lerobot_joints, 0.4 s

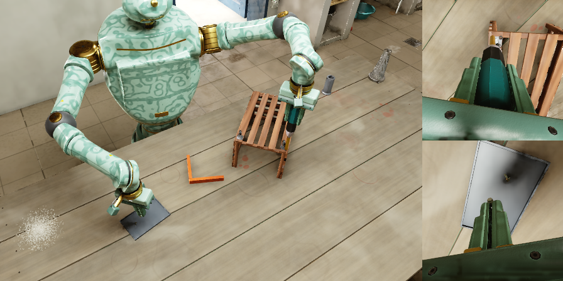R joints 92 25 -85 67 -126 99 45, 625 -158 62, 1 9 -100, -57 -82 -8, 2. L joints 139 46 -120 72 -106 117 -63, 576 373 301, 0 1 -100, -71 -70 0, 29. Torso joints 230. Base. Camera 1276 -119 1038, -66 21 -72, 29 96 1
{"right_j1.pos": 91.6, "right_j2.pos": 24.8, "right_j3.pos": -84.8, "right_j4.pos": 66.6, "right_j5.pos": -126.5, "right_j6.pos": 99.4, "right_j7.pos": 45.2, "right_grip.pos": 1, "left_j1.pos": 138.7, "left_j2.pos": 46.1, "left_j3.pos": -119.7, "left_j4.pos": 72.4, "left_j5.pos": -105.8, "left_j6.pos": 116.7, "left_j7.pos": -63.2, "left_grip.pos": 27, "t1.pos": 229.7, "forward.pos": 0.0, "left.pos": 0.0, "turn_left.pos": 0.0}

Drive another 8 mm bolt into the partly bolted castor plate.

{"right_j1.pos": 92.5, "right_j2.pos": 31.0, "right_j3.pos": -82.7, "right_j4.pos": 78.0, "right_j5.pos": -117.3, "right_j6.pos": 94.5, "right_j7.pos": 13.4, "right_grip.pos": 0, "left_j1.pos": 138.3, "left_j2.pos": 46.3, "left_j3.pos": -119.7, "left_j4.pos": 72.6, "left_j5.pos": -105.7, "left_j6.pos": 116.5, "left_j7.pos": -63.0, "left_grip.pos": 0, "t1.pos": 229.4, "forward.pos": 0.0, "left.pos": 0.0, "turn_left.pos": 0.0}
